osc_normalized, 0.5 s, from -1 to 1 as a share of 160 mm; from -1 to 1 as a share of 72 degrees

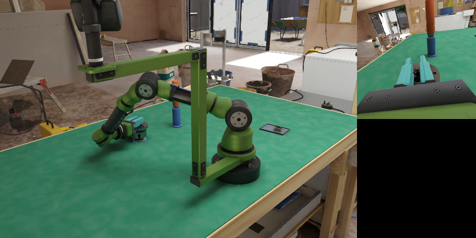R 478 72 86, 26 -97 -3, -96 -26 4, 19. Camera -605 806 596, 69 -62 -37, -67 -74 -3

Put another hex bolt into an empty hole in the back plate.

[-0.005, 0.003, 0.065, 0.000, 0.000, 0.000, -0.30]
